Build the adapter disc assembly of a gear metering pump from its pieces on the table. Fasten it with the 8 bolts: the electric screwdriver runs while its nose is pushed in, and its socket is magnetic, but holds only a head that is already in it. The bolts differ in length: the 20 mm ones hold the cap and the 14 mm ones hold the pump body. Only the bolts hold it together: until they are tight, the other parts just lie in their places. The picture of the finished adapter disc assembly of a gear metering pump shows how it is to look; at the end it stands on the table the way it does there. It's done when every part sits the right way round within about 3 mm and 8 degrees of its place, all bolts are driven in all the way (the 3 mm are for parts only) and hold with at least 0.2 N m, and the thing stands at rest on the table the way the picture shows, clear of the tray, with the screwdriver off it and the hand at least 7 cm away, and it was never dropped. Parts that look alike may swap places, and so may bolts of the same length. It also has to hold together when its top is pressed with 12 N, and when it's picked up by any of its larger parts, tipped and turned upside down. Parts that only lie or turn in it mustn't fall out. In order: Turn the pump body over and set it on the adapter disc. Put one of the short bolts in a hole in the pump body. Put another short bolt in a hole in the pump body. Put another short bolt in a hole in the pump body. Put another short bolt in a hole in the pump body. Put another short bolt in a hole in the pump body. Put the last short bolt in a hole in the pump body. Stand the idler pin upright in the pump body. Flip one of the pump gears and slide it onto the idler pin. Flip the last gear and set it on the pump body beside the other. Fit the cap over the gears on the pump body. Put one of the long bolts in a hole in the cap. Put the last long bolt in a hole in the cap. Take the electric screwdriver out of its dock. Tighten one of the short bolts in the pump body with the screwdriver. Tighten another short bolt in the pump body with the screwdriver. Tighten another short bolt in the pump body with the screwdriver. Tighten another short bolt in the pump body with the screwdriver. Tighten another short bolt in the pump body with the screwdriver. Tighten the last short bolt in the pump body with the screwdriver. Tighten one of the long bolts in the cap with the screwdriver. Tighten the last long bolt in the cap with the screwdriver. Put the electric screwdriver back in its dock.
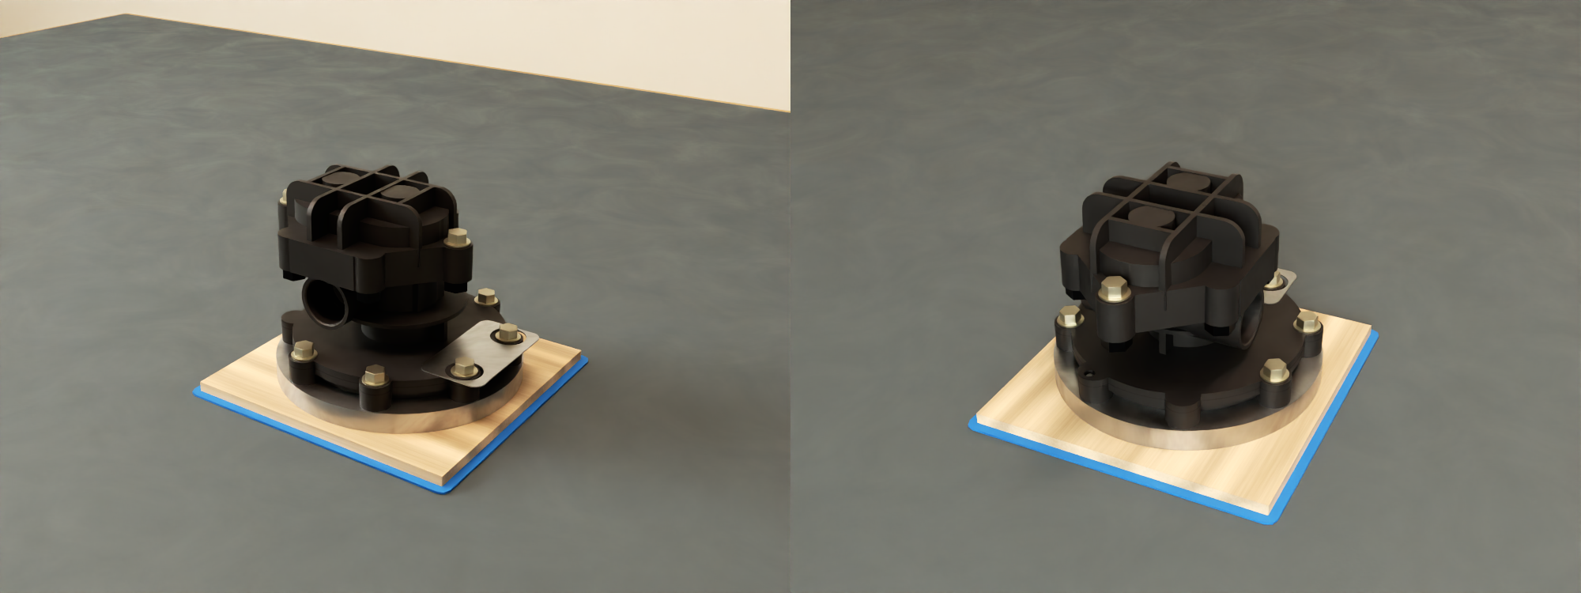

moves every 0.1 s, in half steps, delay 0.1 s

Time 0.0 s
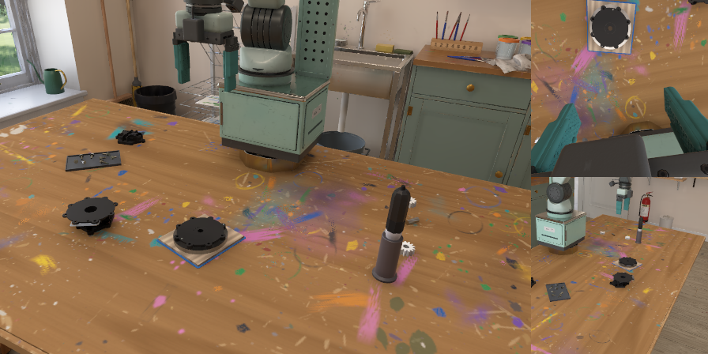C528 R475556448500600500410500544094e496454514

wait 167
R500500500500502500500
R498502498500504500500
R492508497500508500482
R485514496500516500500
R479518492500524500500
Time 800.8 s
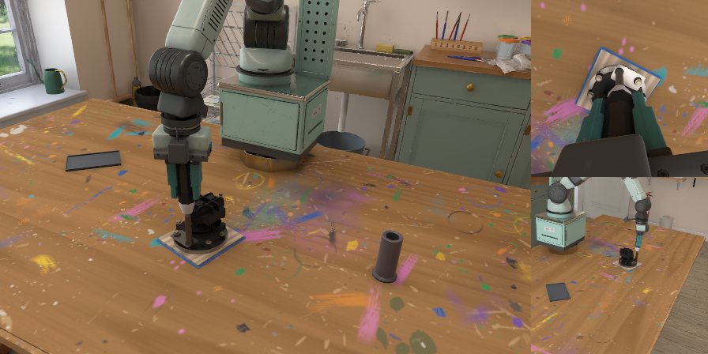C528 R468601420500600500400500505030e495484470

hold
hold
hold
hold
hold
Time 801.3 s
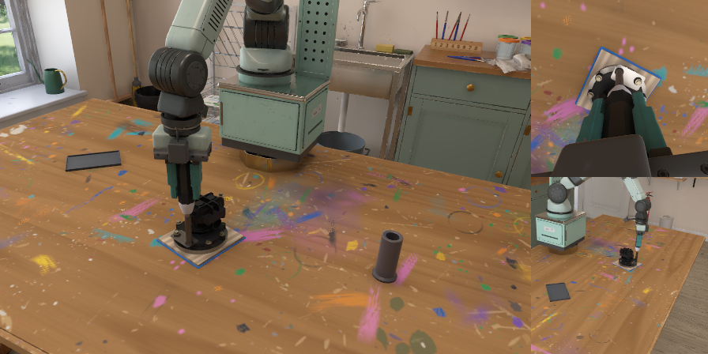C528 R468601420500600500400500505030e495484470

R500504502
R500498502
R498490502
R497482506
R487478513500492498500
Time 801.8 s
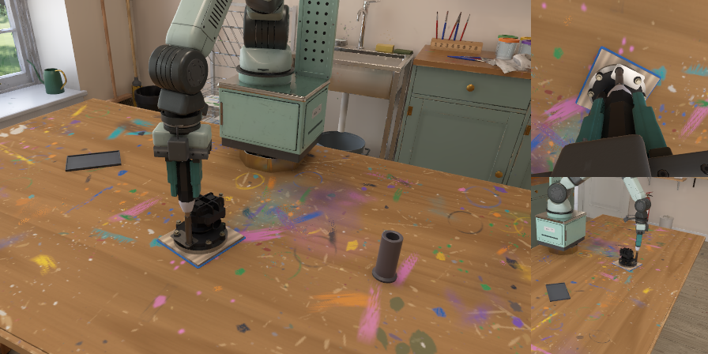C528 R468600420500600499400500505030e495483471

R478480519502486500500
R472488521500480500500
R472494521500478500500
R478498517500484500500
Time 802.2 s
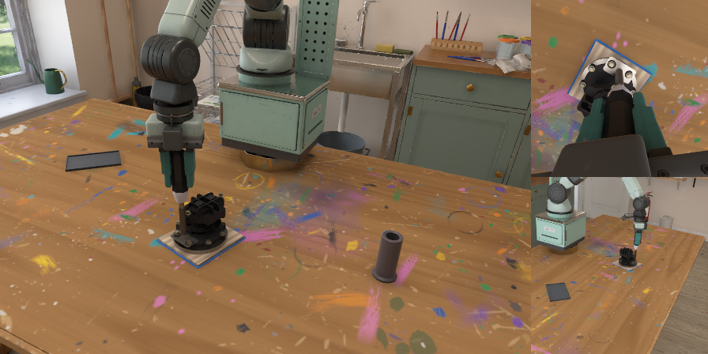C528 R463597424500600499400500495030e492479474

R487500509500490500500
R494500505
hold
R500498500
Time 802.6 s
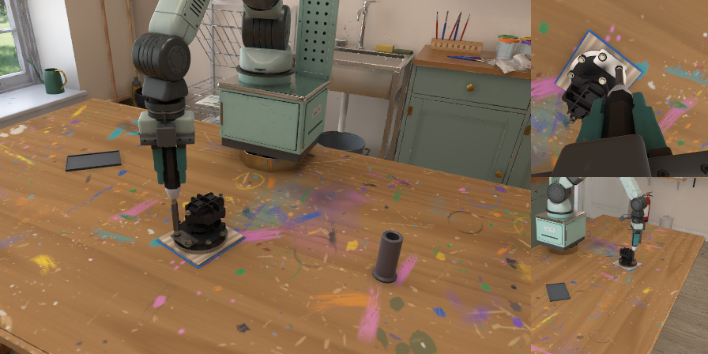C528 R460597427501600499401501486030e489479475

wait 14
R500502502
R500506502
R500510502
R500510500
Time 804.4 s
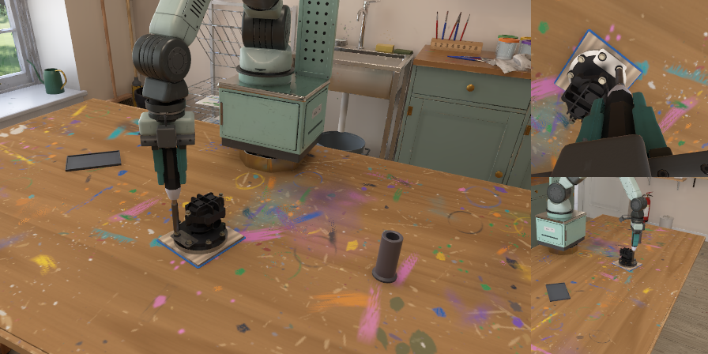C528 R460598427501600499401500486030e489479475

R500510500
R500508500
R500510500
hold
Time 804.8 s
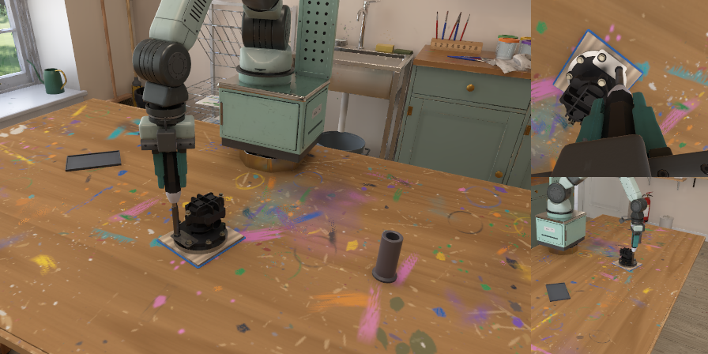C528 R460599427501600499401501486030e488480474

hold
hold
R500508500
hold
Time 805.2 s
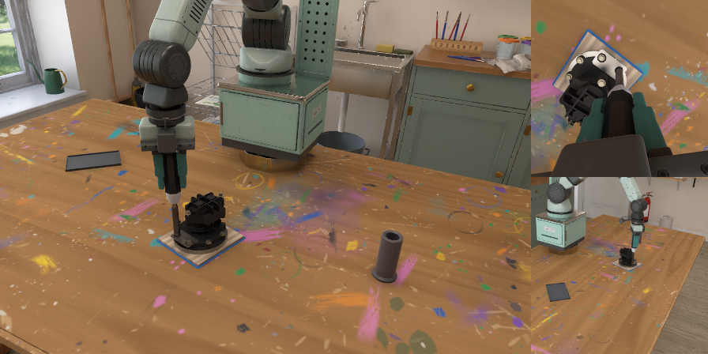C528 R460600427501600499401501486030e488480474

R500508500
hold
R500508500
hold
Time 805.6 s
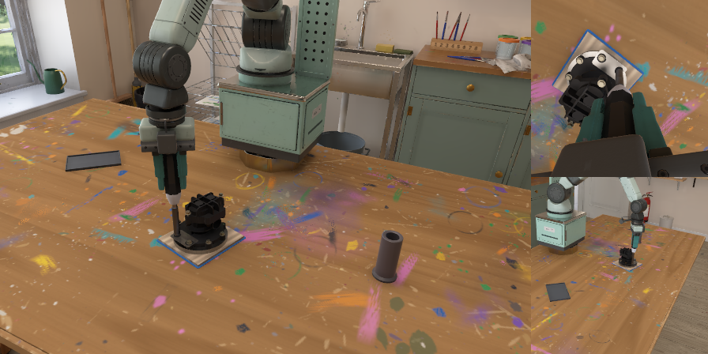C528 R460600427501600499401501486030e488481474

R500508502
R500510502
hold
R500508500
